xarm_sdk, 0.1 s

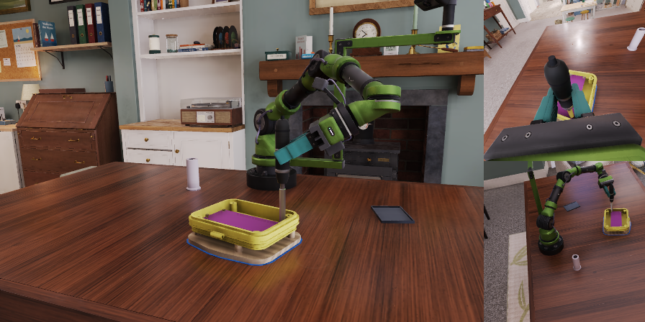R 463 179 197, 17 -85 -49, -98 -19 -1, 30. Camera 1210 401 343, -90 -38 -20, -38 92 -2
arm.set_servo_cartesian([462.8, 178.9, 196.5, -179.2, -60.4, -79.5])
arm.set_gripper_position(269)

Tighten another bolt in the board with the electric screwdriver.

arm.set_servo_cartesian([462.0, 178.1, 193.6, -180.3, -60.2, -78.7])
arm.set_gripper_position(2)
